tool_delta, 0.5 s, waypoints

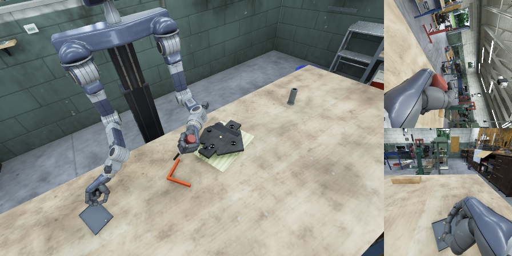R -497 735 346, 4 77 -63, -97 -14 -22, 0, tips 18 38 105, 20 51 107, 6 45 62, -10 43 56, -22 42 51. L -120 492 434, -73 -32 -61, -50 -35 79, 0, tips 36 -64 103, 20 -35 73, 5 -34 73, -9 -30 69, -20 -28 67. Base. Camera 829, -8 68 73, 99 12 0

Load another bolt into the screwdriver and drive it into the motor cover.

R491431469503519482500t500504498i500497498m500500500r500500500l501499501 L496451555496512473500t497489494i500493479m500491478r499488476l498489480 B500500500
